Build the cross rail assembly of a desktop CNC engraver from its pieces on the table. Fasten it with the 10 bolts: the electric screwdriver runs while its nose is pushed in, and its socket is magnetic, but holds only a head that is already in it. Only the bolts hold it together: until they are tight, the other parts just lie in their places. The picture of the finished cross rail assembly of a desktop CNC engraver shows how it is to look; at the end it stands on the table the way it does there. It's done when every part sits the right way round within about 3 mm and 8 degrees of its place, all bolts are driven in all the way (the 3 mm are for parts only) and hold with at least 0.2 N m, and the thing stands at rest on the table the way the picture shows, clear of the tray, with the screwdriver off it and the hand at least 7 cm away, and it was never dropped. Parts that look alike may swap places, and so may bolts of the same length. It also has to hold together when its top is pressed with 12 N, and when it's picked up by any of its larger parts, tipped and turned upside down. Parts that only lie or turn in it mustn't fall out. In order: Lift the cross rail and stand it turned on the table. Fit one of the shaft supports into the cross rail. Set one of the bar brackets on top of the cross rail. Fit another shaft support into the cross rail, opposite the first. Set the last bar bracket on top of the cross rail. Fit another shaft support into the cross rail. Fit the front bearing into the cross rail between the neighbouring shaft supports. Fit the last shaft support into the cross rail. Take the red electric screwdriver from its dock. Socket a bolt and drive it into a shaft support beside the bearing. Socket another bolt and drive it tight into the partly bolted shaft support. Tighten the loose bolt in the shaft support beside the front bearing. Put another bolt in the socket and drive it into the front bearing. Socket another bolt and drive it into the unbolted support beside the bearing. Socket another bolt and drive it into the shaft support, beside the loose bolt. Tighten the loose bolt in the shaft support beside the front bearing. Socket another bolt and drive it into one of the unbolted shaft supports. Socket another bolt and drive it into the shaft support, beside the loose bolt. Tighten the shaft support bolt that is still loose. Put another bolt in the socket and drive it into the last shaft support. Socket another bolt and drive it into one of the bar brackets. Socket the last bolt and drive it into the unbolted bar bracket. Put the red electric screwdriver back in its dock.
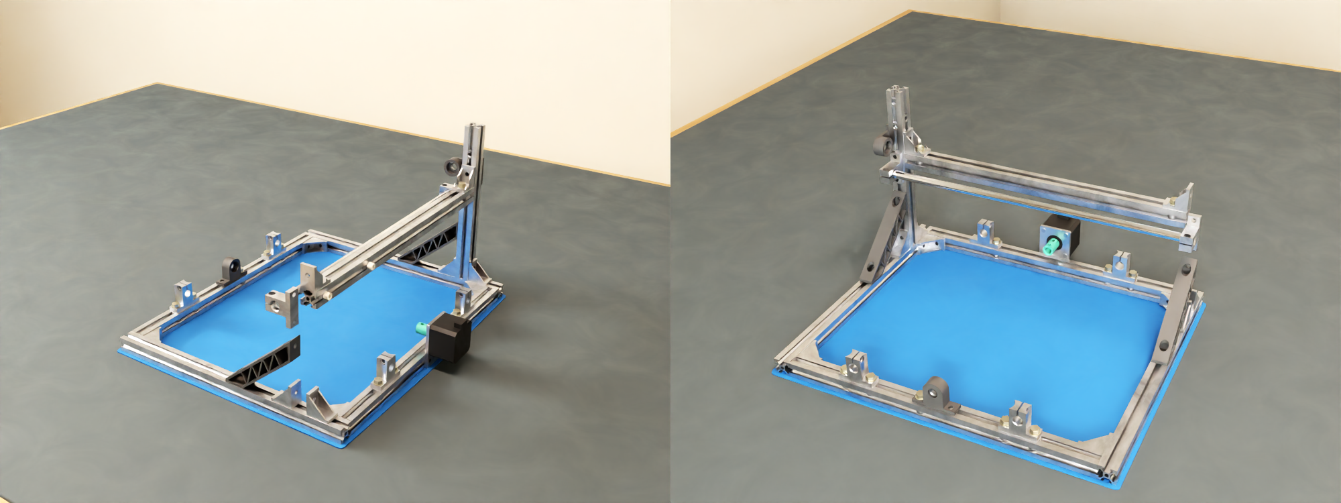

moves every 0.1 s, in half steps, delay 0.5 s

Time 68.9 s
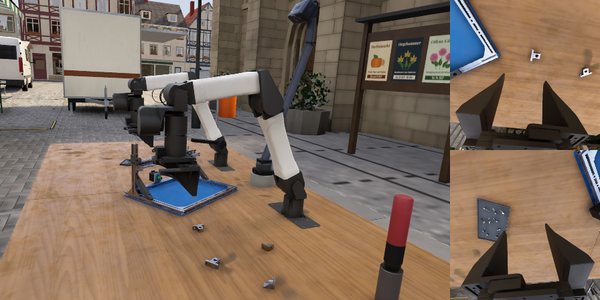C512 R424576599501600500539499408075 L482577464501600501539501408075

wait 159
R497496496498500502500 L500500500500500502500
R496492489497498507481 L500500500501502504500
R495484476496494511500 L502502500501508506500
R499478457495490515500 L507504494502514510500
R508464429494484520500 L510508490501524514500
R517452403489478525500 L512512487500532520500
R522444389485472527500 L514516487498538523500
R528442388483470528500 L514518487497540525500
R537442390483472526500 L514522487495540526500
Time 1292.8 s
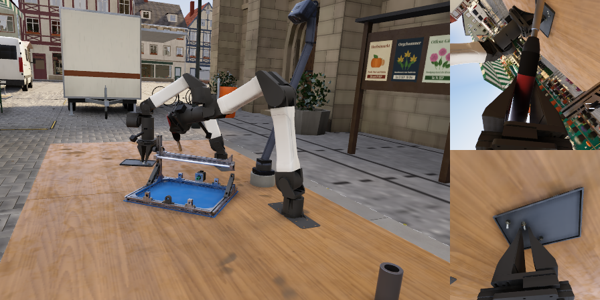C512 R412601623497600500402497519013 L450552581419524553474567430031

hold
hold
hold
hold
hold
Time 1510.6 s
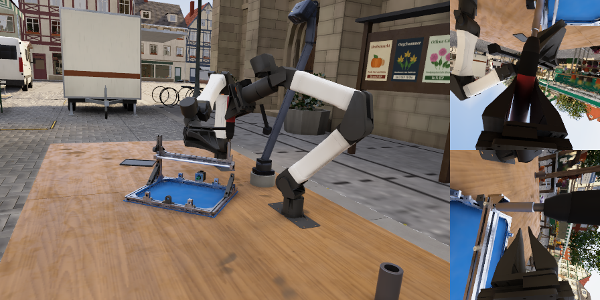C512 R500559527534535413516406469013 L505536536430544556438502421031

L556618462
L556620462
hold
hold
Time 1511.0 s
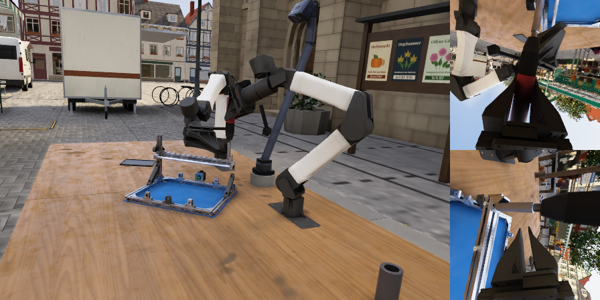C512 R500559527534535413516406469013 L505537536431545556438502421031

L558618462
hold
L558618462
L558620462
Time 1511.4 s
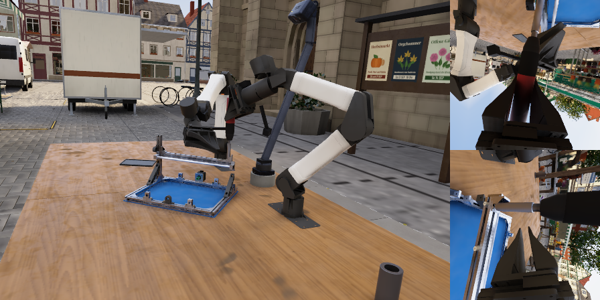C512 R500559527534535413516406469013 L505538536430545556439502421031

L560622461
L559624459465500450500
L559624459
hold
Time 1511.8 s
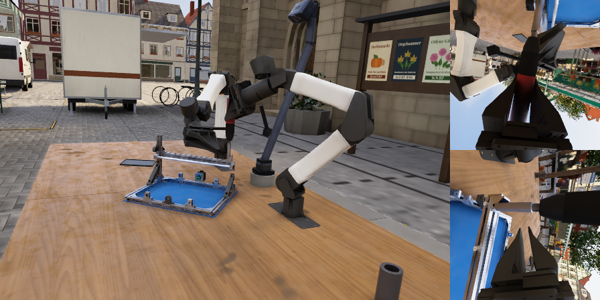C512 R500559527534535413516406469013 L505538536430545555439502421031

hold
L558622462466502452500
L551608469469502457500
L544590477474502464500
